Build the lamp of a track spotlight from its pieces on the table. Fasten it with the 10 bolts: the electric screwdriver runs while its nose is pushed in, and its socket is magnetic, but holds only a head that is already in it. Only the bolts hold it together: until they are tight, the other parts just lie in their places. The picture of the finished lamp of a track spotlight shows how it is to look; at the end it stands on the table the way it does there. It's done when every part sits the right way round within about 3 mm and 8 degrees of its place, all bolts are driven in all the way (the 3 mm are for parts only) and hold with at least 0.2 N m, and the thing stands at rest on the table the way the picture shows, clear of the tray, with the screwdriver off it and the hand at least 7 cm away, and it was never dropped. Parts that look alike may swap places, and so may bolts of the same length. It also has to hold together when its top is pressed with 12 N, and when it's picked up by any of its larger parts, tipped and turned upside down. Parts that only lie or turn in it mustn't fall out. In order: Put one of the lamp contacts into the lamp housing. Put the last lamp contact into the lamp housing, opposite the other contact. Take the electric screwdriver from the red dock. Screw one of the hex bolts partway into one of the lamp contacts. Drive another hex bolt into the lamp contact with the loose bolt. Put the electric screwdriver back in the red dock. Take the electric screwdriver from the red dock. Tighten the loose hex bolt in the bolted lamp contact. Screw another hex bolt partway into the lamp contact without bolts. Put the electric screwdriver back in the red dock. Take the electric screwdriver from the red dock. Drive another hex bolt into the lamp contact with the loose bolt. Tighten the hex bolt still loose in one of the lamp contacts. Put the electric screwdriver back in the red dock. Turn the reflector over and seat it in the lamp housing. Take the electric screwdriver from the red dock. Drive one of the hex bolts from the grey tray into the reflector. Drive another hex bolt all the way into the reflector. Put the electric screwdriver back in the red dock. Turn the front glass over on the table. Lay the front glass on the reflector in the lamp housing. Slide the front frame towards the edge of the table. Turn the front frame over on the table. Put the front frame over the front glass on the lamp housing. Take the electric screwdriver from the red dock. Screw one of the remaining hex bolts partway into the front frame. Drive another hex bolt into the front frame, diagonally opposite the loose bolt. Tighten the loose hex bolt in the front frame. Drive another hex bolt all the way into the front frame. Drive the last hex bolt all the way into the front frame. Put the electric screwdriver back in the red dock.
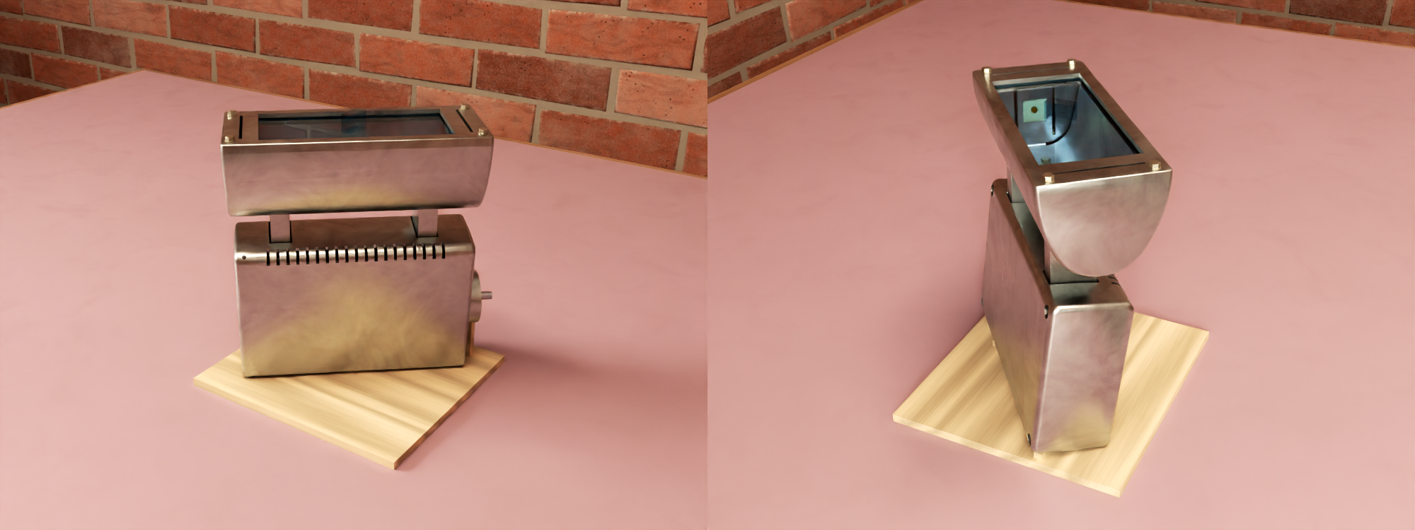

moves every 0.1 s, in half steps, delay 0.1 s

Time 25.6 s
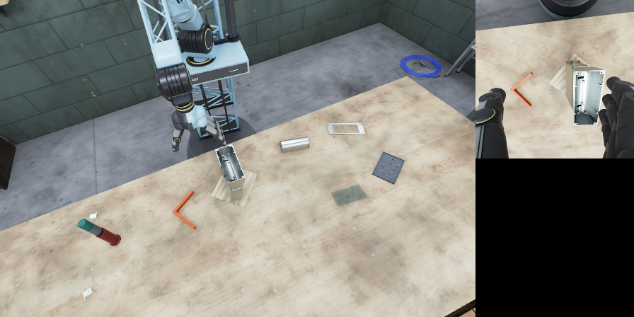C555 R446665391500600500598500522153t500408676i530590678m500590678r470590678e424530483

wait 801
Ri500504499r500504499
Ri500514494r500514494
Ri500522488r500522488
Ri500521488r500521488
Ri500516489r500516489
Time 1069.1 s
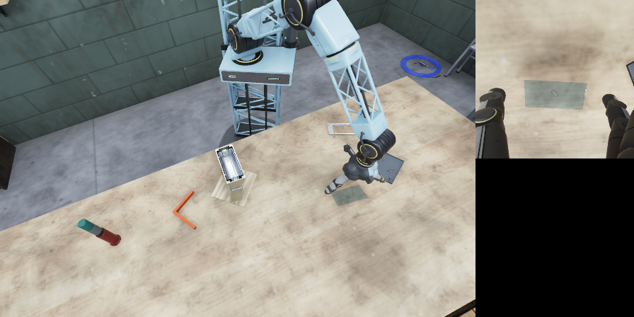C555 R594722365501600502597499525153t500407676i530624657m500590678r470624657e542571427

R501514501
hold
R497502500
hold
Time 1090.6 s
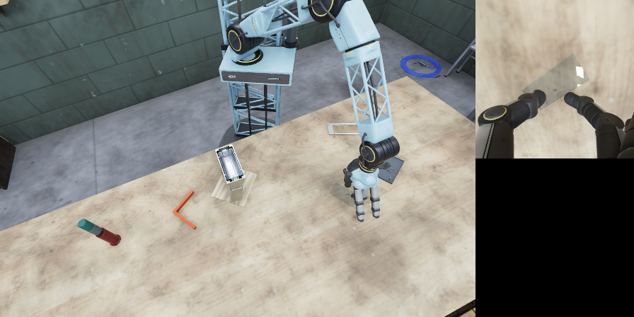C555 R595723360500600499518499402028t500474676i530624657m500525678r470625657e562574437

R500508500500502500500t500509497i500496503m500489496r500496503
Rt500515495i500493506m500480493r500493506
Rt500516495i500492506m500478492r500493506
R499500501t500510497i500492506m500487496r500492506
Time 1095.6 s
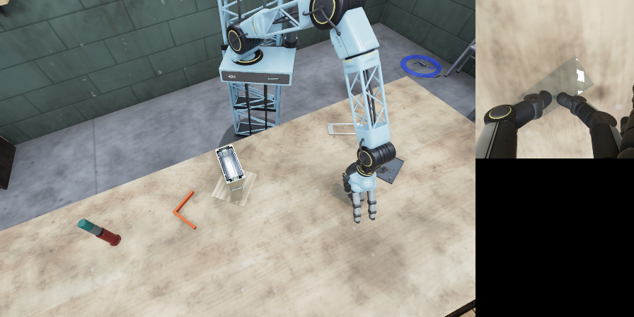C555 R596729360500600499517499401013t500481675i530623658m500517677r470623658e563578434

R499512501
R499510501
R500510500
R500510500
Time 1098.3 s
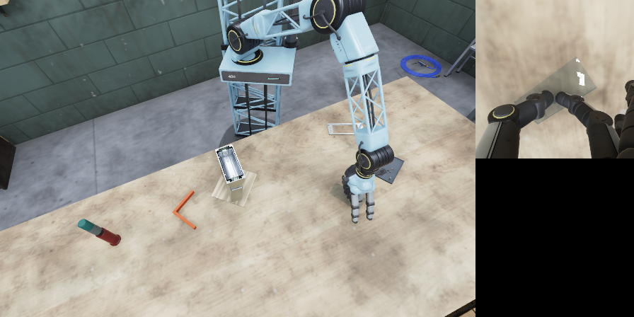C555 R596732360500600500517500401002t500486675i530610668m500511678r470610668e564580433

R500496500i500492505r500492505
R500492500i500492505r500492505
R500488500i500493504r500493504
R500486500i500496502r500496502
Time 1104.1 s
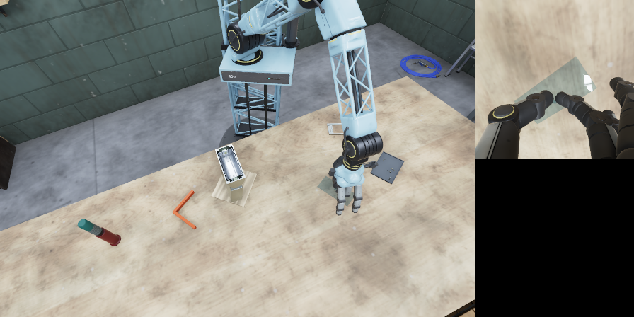C555 R574709357500600500509500400002t500486675i530594676m500511678r470594676e549561438

R412446497500510500500
R412448500501510501500
R411450501501512501500
R409450505501512501500e461462520
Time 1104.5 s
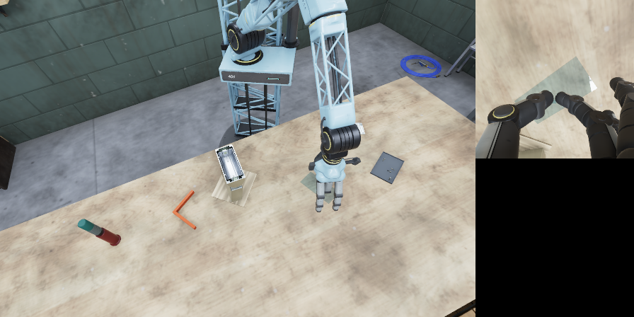C555 R555698357500600499501499400002t500486675i530594676m500511678r470594676e538551441

R408452507501510501500
R409456508500510500500
R406458511500512500500
R405458515501512501500
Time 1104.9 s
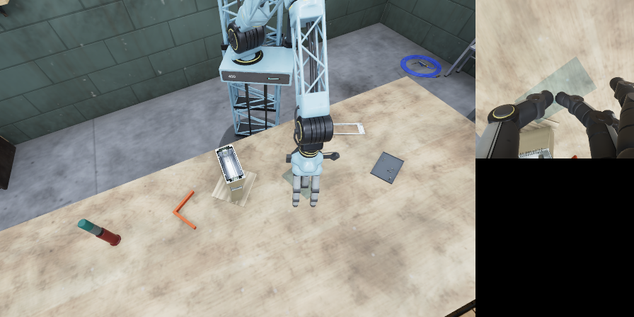C555 R535688359500600499492499400002t500486675i530594676m500511678r470594676e528543446

R405464518501512501500
R407468521501512501500m500482492
R406470525501512501500
R406474528501512499500
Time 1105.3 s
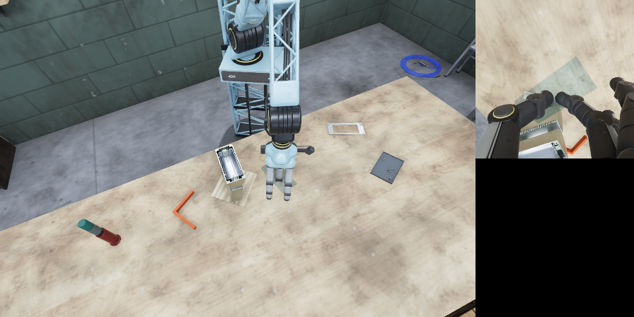C555 R514681363500600500483499401002t500486675i530594676m500511678r470594676e519537451

R407478529501514499500e467480523
R405482533501514501500
R407484538501512501500
R408488539500512500500
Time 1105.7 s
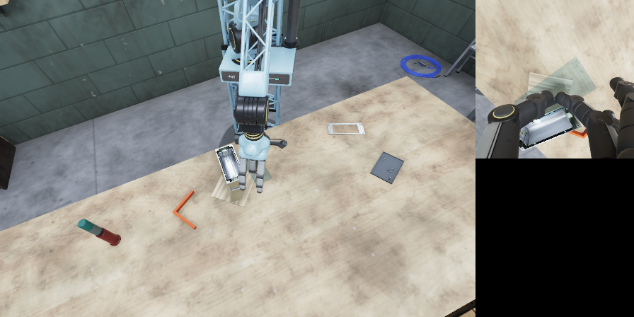C555 R494677371500600500474500404002t500486675i530594676m500511678r470595676e511532456

R414496539500514500500
R429504536501512501500
R441512530501508501500
R452518525501506501500
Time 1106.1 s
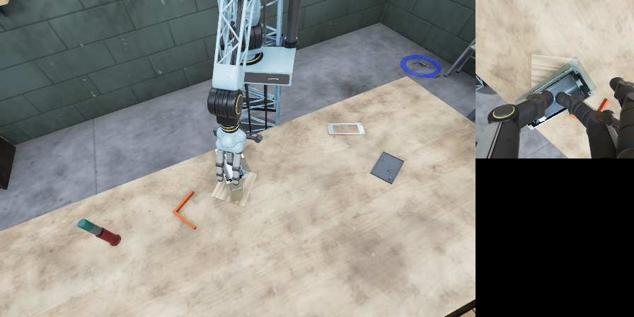C555 R478678378500600500466500406002t500486675i530594676m500511678r470595676e504530459

R465518519501506501500
R481516512
R491514505
R496512501
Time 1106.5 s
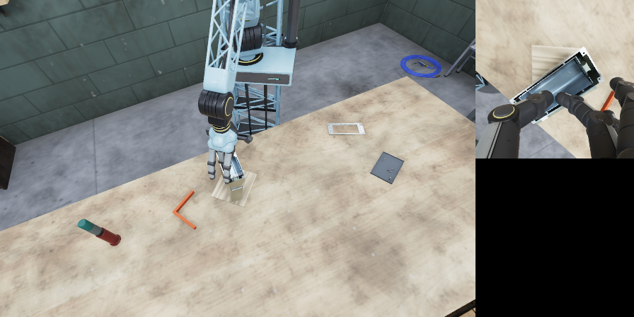C555 R473682381500600500463500407002t500486675i530594676m500511678r470595676e502531457

R499508499
hold
hold
hold
hold
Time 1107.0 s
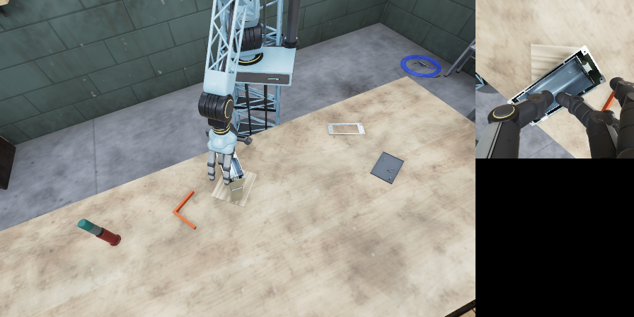C555 R472683381500600500463500407002t500486675i530594676m500511678r470595676e502531456

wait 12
R501500501
R500502503
R499504501
R499506501500502500500
R500506500
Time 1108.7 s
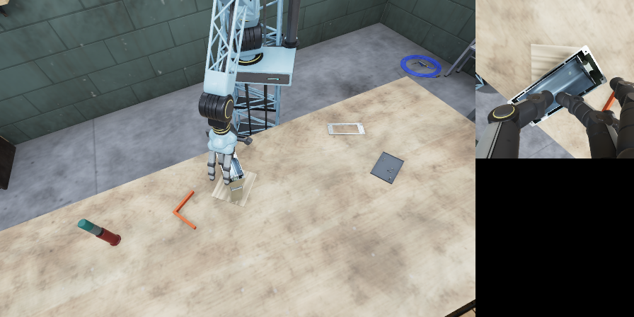C555 R472684381500600500463500407002t500486675i530594676m500511678r470595676e502532456

R501506501
R500504500
R500502500
R500502500
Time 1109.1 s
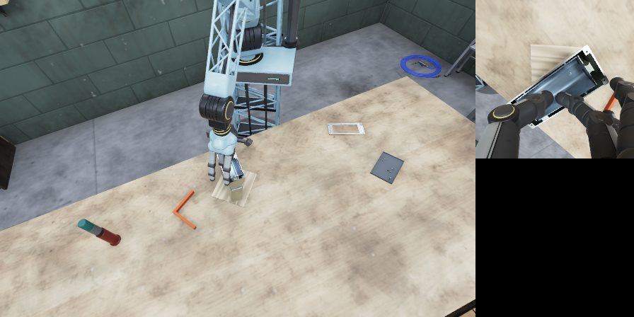C555 R473685381500600500463500407002t500486675i530594676m500511678r470595676e502532455

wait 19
Rt500507497m500490496
Rt500501500m500499500
Rt500499500m500501500
hold
Rt500499500m500500499
Rm500500499
Rt500498500m500502500
Rt500497500m500503500
Rt500496499m500502500
hold
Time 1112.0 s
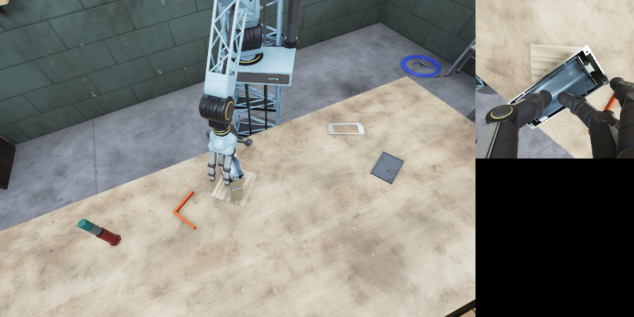C555 R473685381500600500463500407011t500482675i530594676m500515678r470595676e502532455

R500498500t500497500i500502499m500502500r500502499
Ri500515492m500503500r500515492
R500496500t500499501i500520489m500503500r500517491
R499494501t500499501i500518490r500517490
R499492501i500515490r500515490
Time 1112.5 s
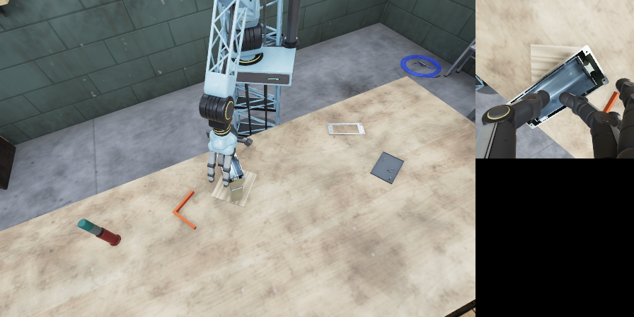C555 R473684381500600500462500407015t500479675i530610668m500518678r470608669e502532456

R500488500i500511491r500513490
R500484500i500508493r500510492
R500482500
R500484500
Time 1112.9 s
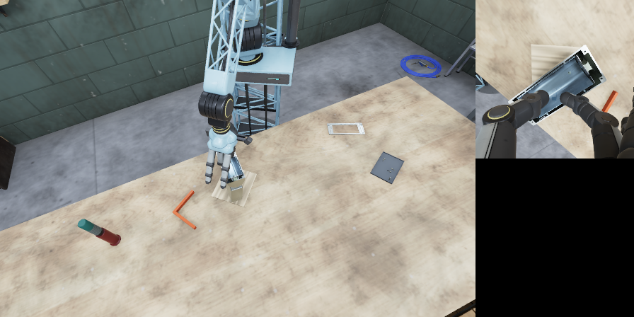C555 R472682382500600500462500407017t500479676i530623659m500519678r470623659e502531458

hold
R500498500i500501499
hold
hold
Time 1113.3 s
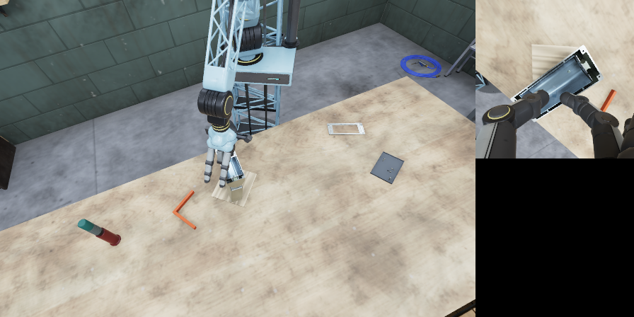C555 R472680381500600500463500407017t500479676i530625657m500519678r470624657e502530458

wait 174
R500492500
R500480500
R500472500
R500470500
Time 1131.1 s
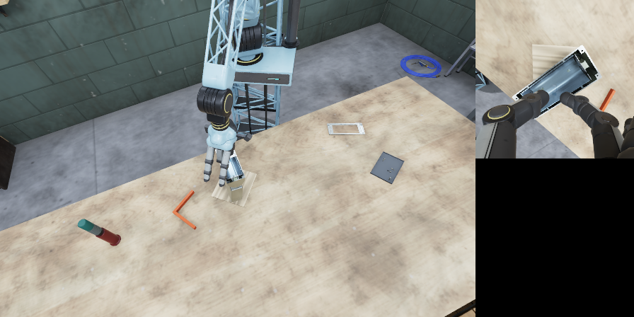C555 R473676381500600500462500407017t500479676i530625657m500519678r470624657e502529461

R500478500
hold
hold
hold
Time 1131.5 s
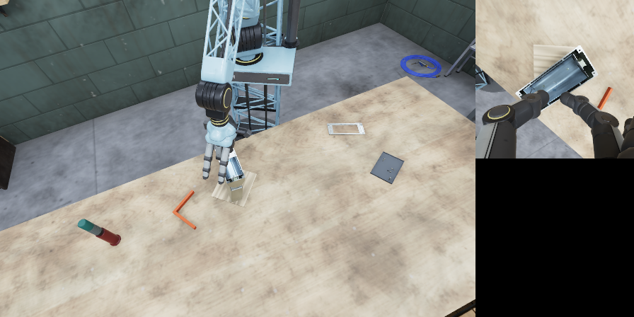C555 R473674381500600500462500407017t500479676i530625657m500519678r470624657e502528462

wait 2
Rt500498501i500499501m500502501
Rt500484505i500493506m500516505r500493505
Rt500460508i500481514m500541507r500482514
Rt500441502i500472518m500548504r500472518
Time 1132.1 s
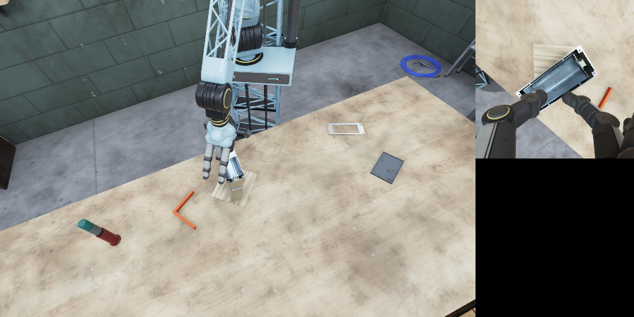C555 R473674381500600500462500407045t500466681i530618662m500534683r470618663e502528462

Rt500444497i500473516m500547498r500473516
Rt500463493i500482509m500538493r500482509
Rt500479494
Rt500489495r500497501
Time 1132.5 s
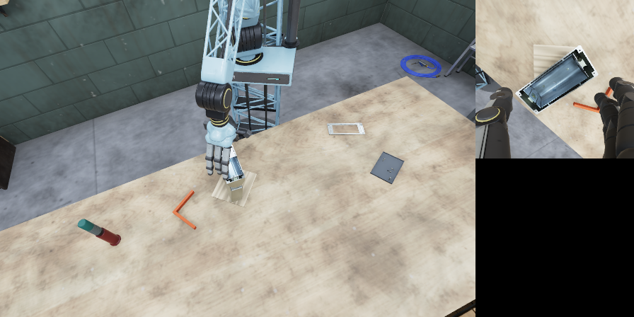C555 R473674381500600500462500407150t500413678i530591678m500586680r470592678e502528462

hold
Rt500497498
hold
hold
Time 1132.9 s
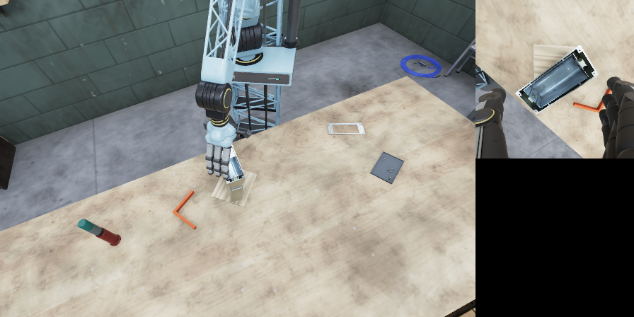C555 R473674381500600500462500407153t500407676i530591678m500590678r470591678e502528462

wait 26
R510500499500498500500
R521502499500496500500t500501500i500499500m500499500r500499500
R535504497500494503500
R550504498501492504500t500502500i500498500r500498500
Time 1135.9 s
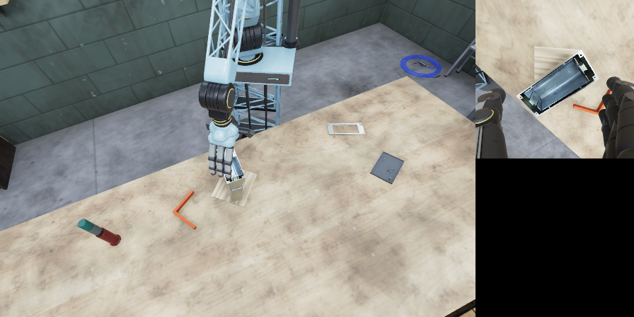C555 R477674381499600500465500406153t500408676i530590678m500589679r470590678e504528463

R567506498501488504500t500504501m500499500e538502500
R579508497501486504500t500502500i500498500
R592510499503484506500t500502501
R599512501501482507500t500505502i500497501m500498501r500497501
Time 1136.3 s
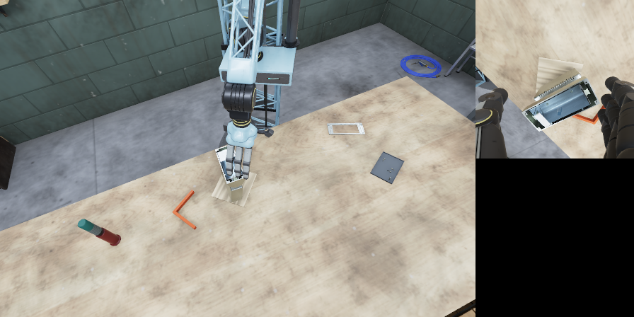C555 R493676381495600501475500403153t500411676i530587678m500588679r470588678e513528463

R602514504500482506500t500510504i500495502m500495502r500495502
R603516508501482504500t500513504i500493502m500493502r500493502
R601516512501482504500t500518505i500491503m500491503r500491503
R601516515498482504500t500513503m500494502r500493502
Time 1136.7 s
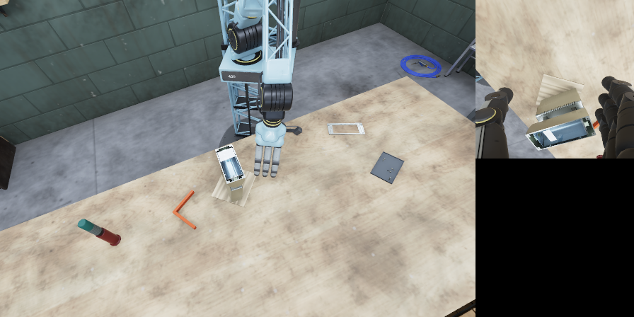C555 R515679382491600501488500401135t500423680i530581680m500582681r470582680e522530464

R601518521498480504500t500516502i500492502m500492502r500492502
R600520522500480503500t500509500i500496500m500495500r500495500
R598522523499482501500t500509500i500495500m500495500r500495500
R598522529497482500500t500504498m500497499r500497499
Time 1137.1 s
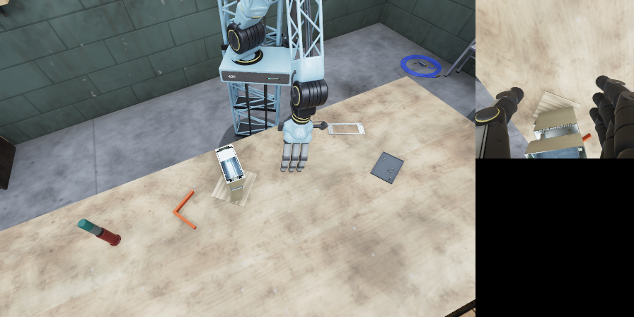C555 R537684386488599499503499400114t500437682i530573682m500574682r470574682e532531466

R595522534497480500500t500499498i500499499m500499499r500499499
R592522534499480499500t500479494i500509496m500510496r500509496
R591524539499480499500i500508497m500508497r500508497e543510517
R589526543499482499500t500485495i500505497m500504497r500505497
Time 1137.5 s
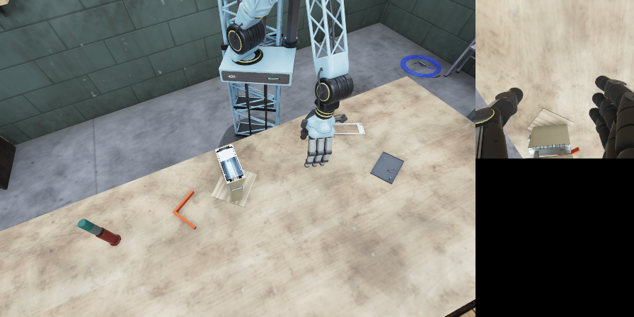C555 R558689394488599495518497402130t500426678i530578679m500579679r470578679e541533469

R589526548499482499500r500500499
R585528550499480499500t500499499i500499500r500498500
R583530551499480496500i500499500m500499500
R583532554499480496500t500501500i500498500m500498500r500498500
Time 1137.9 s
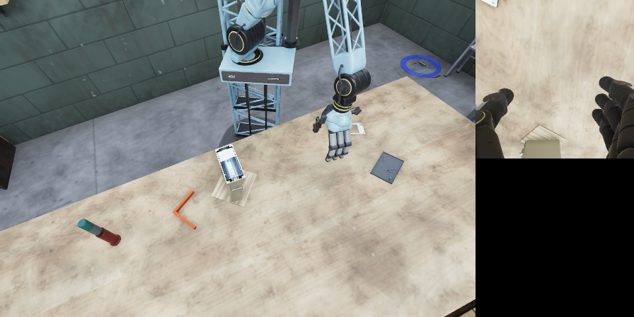C555 R577695405490599493532496405134t500420676i530578678m500578678r470578678e550536473

R580532557499480496500t500501500
R577532559500482494500
R574532562499482493500t500502500i500499500m500499500r500499500
R571534565500480492500t500501500
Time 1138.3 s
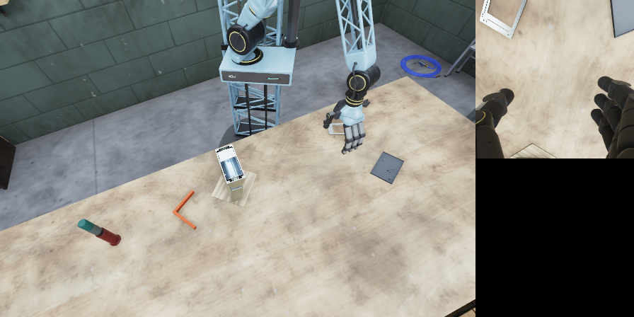C555 R594702417495599491545494411131t500422676i530576678m500576678r470576678e557539476

R568536568502480493500
R566538567502482493500
R563538567502482493500
R557540564502484493500
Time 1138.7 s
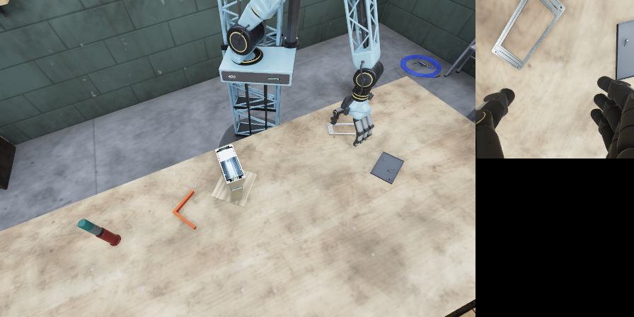C555 R609710432500600491557493418130t500423676i530575678m500576678r470576678e565542478

R546544555502486493500
R538544547502488493500
R527542535503492494500
R519538523502494496500
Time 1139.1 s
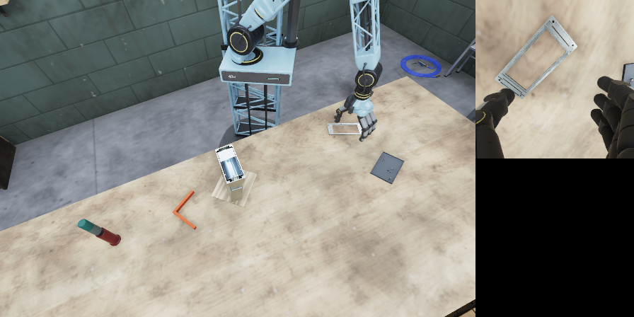C555 R618720442505600493563491423130t500423676i530575678m500576678r470576678e572548478

R509532513
R504526507
R500518503
R500510500
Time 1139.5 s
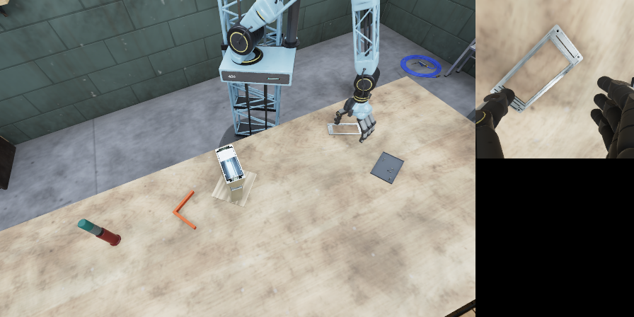C555 R619726444506600493565491424130t500423676i530575678m500576678r470576678e576552477

R499504499
hold
hold
hold
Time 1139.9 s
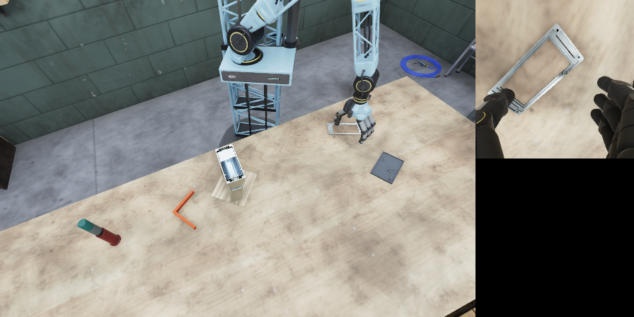C555 R619727444506600493565491424130t500423676i530575678m500576678r470576678e576552476

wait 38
R499502501
R499506501
R499508501
R500510500
R501510501
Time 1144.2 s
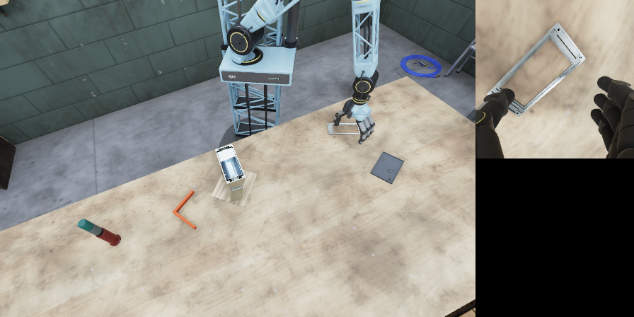C555 R619728444506600493565491424130t500423676i530575678m500576678r470576678e577554476

R501508501
R500508500
R500508500
R500508500
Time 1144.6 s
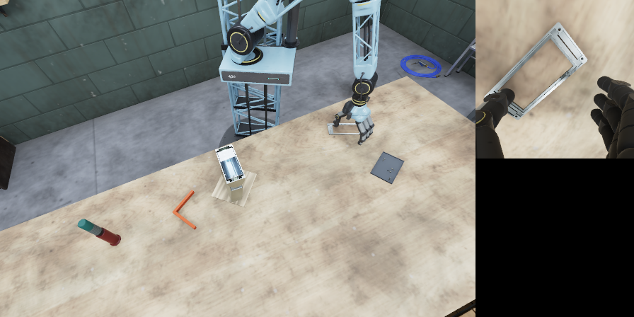C555 R619730444506600493565491424130t500423676i530575678m500576678r470576678e578555475

R499508501
R499508501
hold
R500502500
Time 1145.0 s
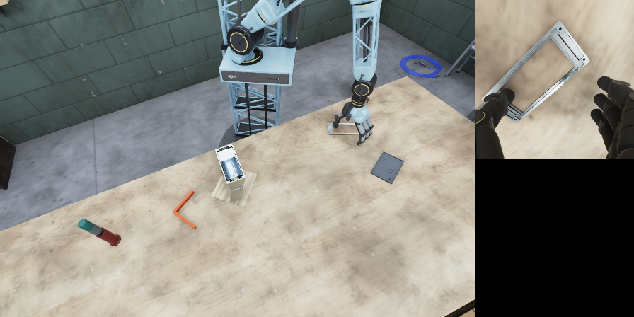C555 R619732445506600493565491424130t500423676i530575678m500576678r470576678e579556475

hold
hold
hold
Rt500499500
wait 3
R499500501
R496500504
R491498508
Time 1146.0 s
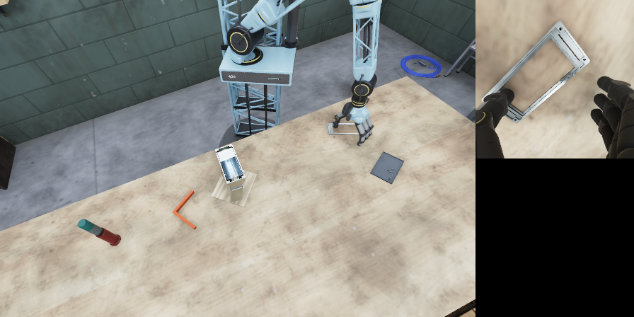C555 R619732445506600493565491424131t500422676i530575678m500576678r470576678e579556475

R488498514500504500500
R484498518500510500500
R479500525500514500500
R475500534500520500500
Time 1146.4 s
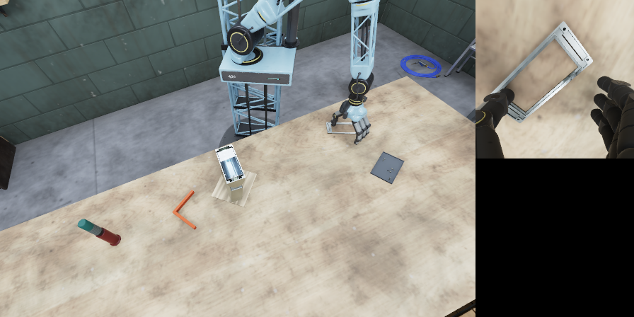C555 R615732449506600493560491420130t500422676i530575678m500576678r470576678e579555477

R470500541500526500500
R472498546500530500500
R474500551500532500500
R478500553500534500500
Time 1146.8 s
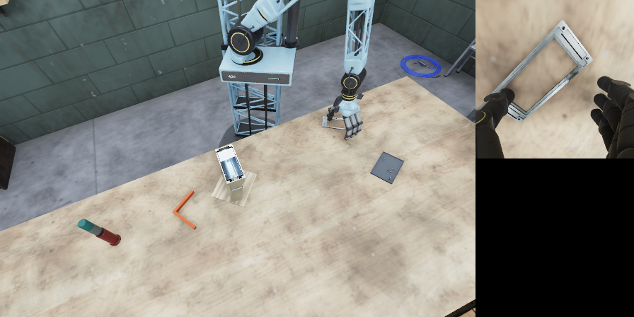C555 R609732458504600492541491409130t500422676i530575678m500576678r470576678e581552486

R484500553501538501500
R490500553501540501500
R494500555500540500500
R499500558499538501500
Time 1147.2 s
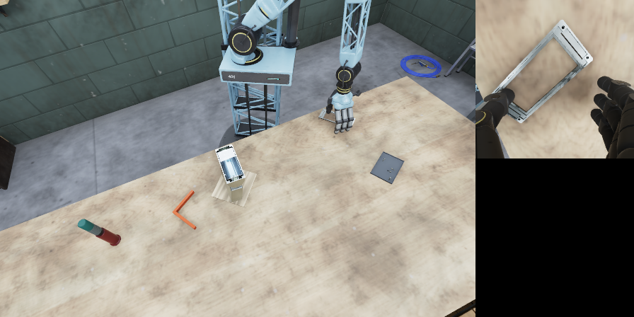C555 R607732470502600492512491401130t500422676i530575678m500576678r470576678e584551497

R501502554499534501500
R501504548500528500500
R500504538500522500500
R500502527500514500500
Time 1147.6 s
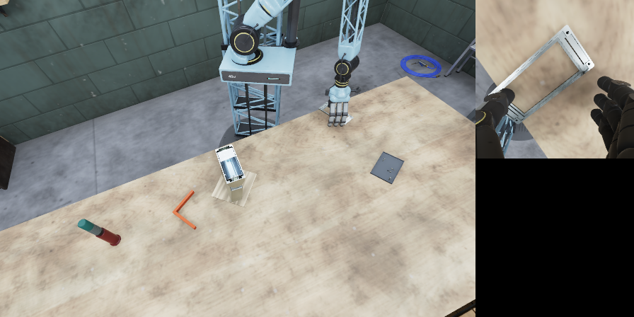C555 R607732480500600491489491401130t500422676i530575678m500576678r470576678e587552509

R501500518500508500500
hold
R499500501
hold
hold
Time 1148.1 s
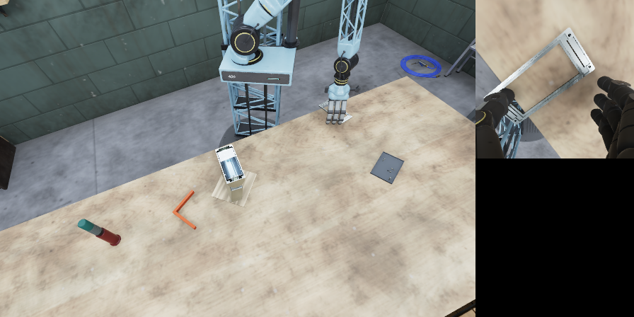C555 R607733483499600491486491401130t500422676i530575678m500576678r470576678e587552511

hold
hold
hold
hold
hold
hold
hold
hold
hold
Rt500499499
hold
hold
hold
hold
hold
Rt500500501
hold
hold
hold
hold
hold
hold
hold
hold
hold
hold
Rt500500499
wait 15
R496500501501504501500
R493502504501510501500
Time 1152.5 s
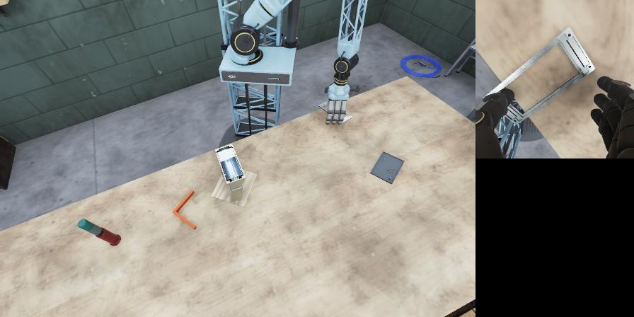C555 R607733483499600491485491402130t500422675i530575678m500576678r470576678e587552511

R490502507500510500500t500500501
R490502510500506500500
R493502510500504500500
hold
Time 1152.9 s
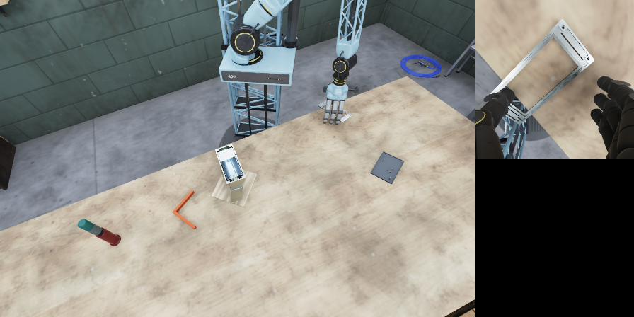C555 R605733484498600492479492403130t500423676i530575678m500576678r470576678e587552512

R499500501t500499500
hold
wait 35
Re497498491
Re496498484
